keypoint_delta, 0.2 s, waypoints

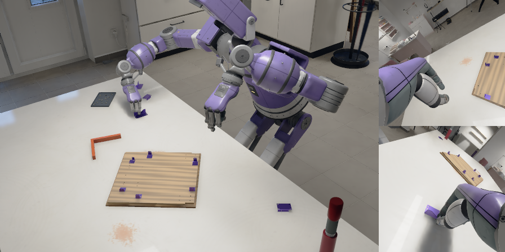R -303 966 1630, 2 100 -3, 39 -4 -92, 0, tips 15 40 125, 17 52 126, 6 44 68, -10 41 61. L 46 664 1016, 0 100 0, 68 0 73, 5, tips 15 -32 124, 15 -62 125, 7 -44 74, -10 -41 66. Base. Camera 983, -3 55 84, 100 6 0

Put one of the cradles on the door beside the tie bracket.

R499467501499500499500500499t501506498i501494498m500500498r500501499 L500500500503500504497500497t500501500i500500500m500500500r500500500 B500500500
